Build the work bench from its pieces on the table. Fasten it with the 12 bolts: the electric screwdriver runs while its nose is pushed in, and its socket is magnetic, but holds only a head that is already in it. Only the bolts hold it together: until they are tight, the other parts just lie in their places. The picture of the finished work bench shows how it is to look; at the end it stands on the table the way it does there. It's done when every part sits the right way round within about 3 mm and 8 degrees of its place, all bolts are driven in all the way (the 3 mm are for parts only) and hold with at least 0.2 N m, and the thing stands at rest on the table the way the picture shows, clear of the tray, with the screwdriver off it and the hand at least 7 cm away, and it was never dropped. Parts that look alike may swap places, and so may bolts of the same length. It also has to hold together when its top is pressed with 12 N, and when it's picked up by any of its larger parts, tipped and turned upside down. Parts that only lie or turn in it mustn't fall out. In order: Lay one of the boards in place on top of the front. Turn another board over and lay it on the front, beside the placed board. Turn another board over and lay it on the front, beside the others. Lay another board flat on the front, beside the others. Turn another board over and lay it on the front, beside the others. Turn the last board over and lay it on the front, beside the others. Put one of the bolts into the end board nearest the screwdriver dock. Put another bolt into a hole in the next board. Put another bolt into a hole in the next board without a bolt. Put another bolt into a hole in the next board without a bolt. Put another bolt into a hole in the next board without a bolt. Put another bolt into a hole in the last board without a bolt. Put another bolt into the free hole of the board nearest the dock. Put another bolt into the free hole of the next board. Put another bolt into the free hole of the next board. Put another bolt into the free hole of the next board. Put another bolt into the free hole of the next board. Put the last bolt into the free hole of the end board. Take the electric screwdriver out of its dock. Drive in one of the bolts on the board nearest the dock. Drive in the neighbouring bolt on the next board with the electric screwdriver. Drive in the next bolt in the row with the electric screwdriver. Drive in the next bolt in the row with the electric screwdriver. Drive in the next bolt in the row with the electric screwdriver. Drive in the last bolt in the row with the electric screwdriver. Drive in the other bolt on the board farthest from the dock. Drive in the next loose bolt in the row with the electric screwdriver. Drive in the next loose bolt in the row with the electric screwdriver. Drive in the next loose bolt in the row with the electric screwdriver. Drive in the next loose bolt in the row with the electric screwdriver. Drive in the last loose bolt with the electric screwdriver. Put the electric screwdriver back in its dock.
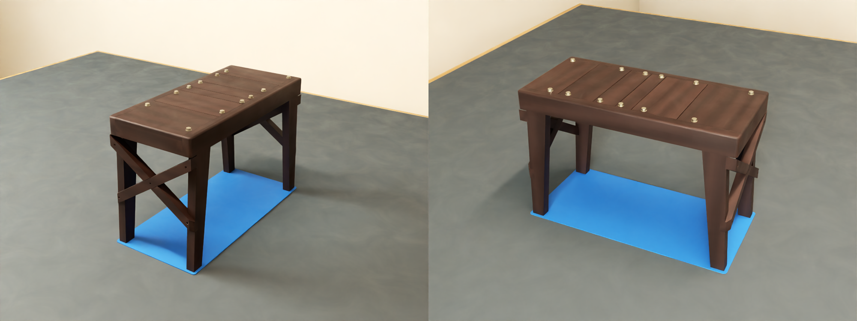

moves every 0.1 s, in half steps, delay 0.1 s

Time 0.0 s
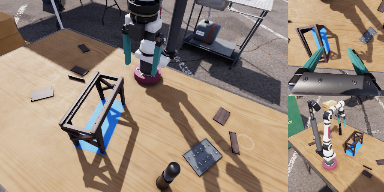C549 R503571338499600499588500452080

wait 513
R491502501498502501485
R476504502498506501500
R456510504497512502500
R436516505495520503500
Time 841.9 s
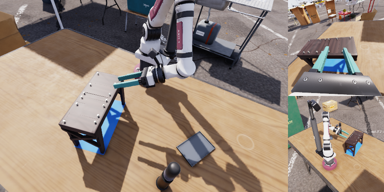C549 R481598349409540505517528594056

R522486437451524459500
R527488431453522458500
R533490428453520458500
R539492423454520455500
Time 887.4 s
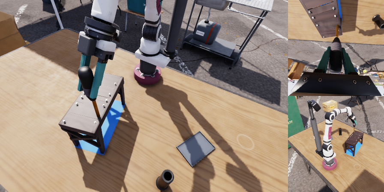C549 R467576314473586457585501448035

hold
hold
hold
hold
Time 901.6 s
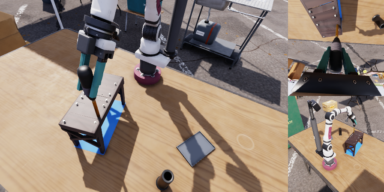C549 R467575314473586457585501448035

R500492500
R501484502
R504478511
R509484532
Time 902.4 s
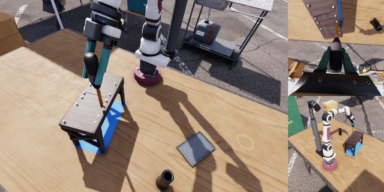C549 R470571323472585456585501448035

hold
hold
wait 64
R500500500
R500502500
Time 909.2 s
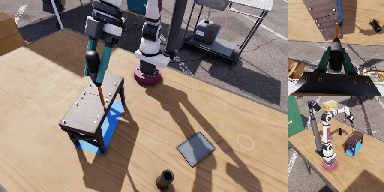C549 R470571325473586456585501448035

R499506503
R499508503
R500508500
R500510500
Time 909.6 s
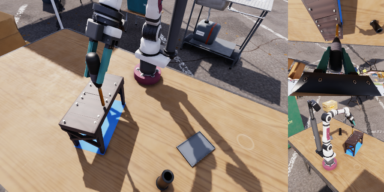C549 R470573325472586456585501448035

R501512502
R500514500
R500514500
R499514498
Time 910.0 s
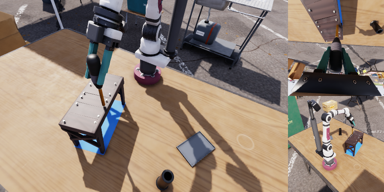C549 R470574325473586457585500448034

hold
R499510498502500499500
hold
hold
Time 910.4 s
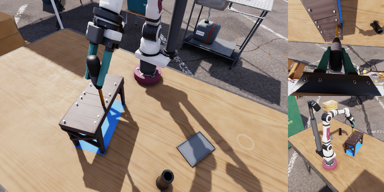C549 R470575325473586457585501448035

R500510500
hold
hold
R502510499
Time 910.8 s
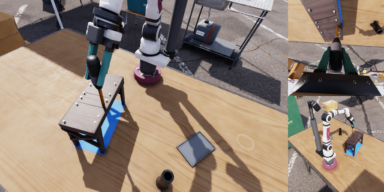C549 R470575325473586457585501448035

hold
R499510498
hold
R500512500
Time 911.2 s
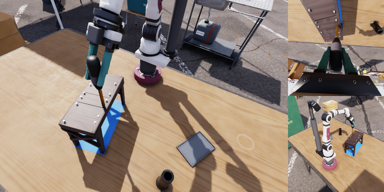C549 R470575325473586457585501448035

hold
hold
hold
hold
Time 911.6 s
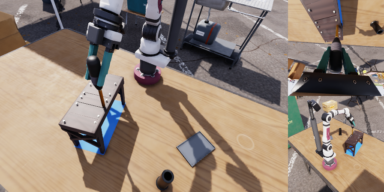C549 R470575325473586457585501448035

hold
hold
hold
hold
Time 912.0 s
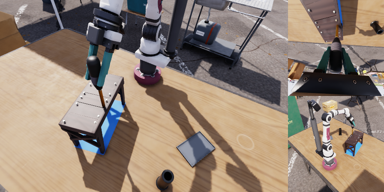C549 R470575325473586457585501448035

hold
hold
hold
hold
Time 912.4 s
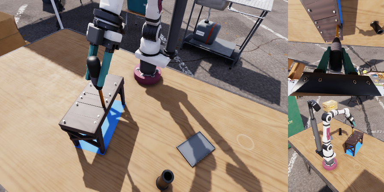C549 R470575325473586457585501448035

hold
hold
hold
hold
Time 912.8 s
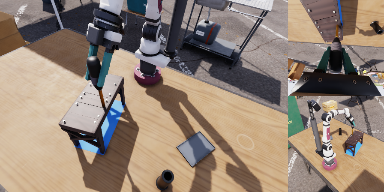C549 R470576325473586457585501448035

R500508500
hold
R500508500
hold
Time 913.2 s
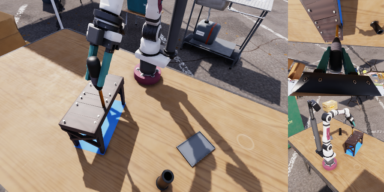C549 R470576325473586457585501448035

hold
hold
R500508500
hold
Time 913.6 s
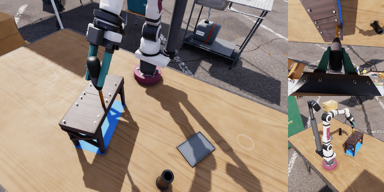C549 R470576325473586457585501448035

hold
R500510500
hold
R498508501
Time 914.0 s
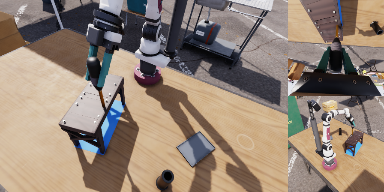C549 R470576325473586457586501448035

hold
R497508499
hold
hold
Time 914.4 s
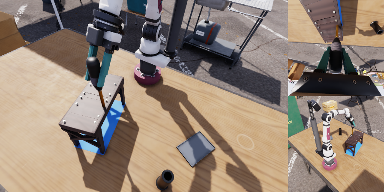C549 R470576325473586457585501448035

R500510500
hold
hold
hold
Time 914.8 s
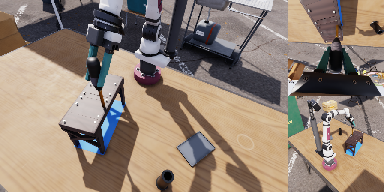C549 R470576325473586457585501448035

hold
hold
hold
hold
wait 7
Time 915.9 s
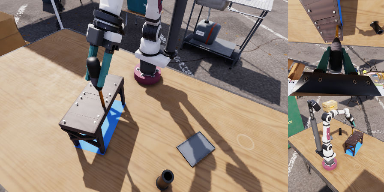C549 R470576325473586457585501448035

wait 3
R499508498
R499506498
R500500500
R500496500
R500496500
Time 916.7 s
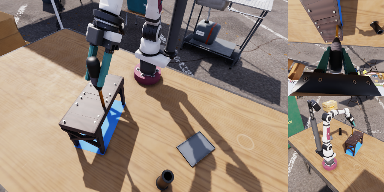C549 R470575325473586457585501448035

R497496499
R497492499
R500486500
R503482510
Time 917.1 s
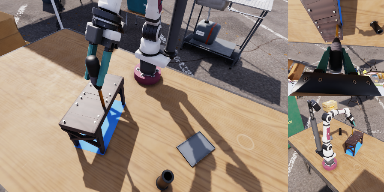C549 R470574325473586457585501448035

R507482521
R506488527
R507496528
R505498520500500500500
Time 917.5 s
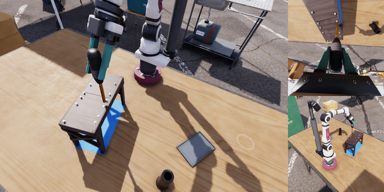C549 R471572328473586457585501448035

R502498508
hold
hold
hold
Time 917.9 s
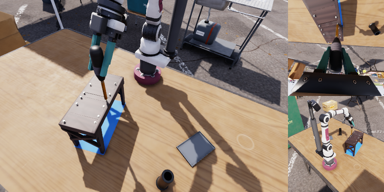C549 R471572331473586457585501448035

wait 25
R501500502
R501504502
R500506500
R500508500502500499500
R500508500
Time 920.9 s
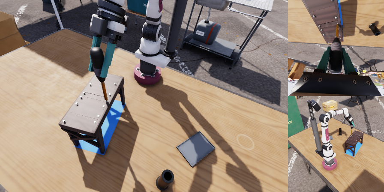C549 R471573331473586457585501448035

R500508500
R501508502
R500510500
R500512500
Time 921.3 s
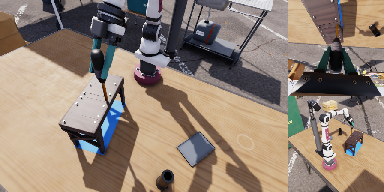C549 R471574331473586458585501448035

R500512500
R499510503
hold
hold
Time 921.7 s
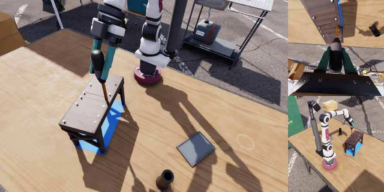C549 R471575331473586457585500448035

hold
R500510500
R499510498
hold
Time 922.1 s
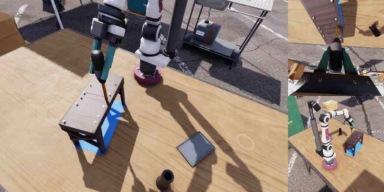C549 R471575331473586457585501448035

hold
hold
hold
hold
